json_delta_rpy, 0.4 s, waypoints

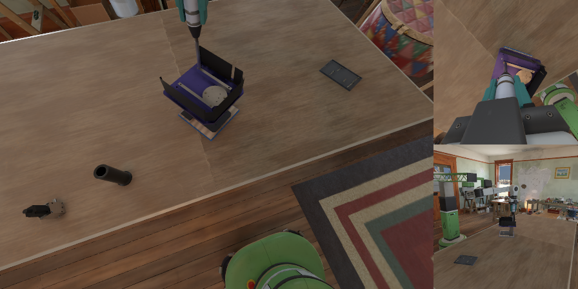R 893 86 293, 0 1 -100, -52 -85 -1, 36. Base. Head -20 68. Camera 495 176 514, 34 -13 -93, -34 -94 0

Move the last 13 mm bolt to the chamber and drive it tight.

{"arm": {"position": {"x": 1.3, "y": 0.8, "z": -1.7}, "rotation": {"roll": -0.4, "pitch": 0.1, "yaw": 0.9}, "grip": 0.01}, "base": {"forward": 0.0, "left": -0.1, "turn_left": 0.0}, "head": {"pan": -0.1, "tilt": 0.0}}
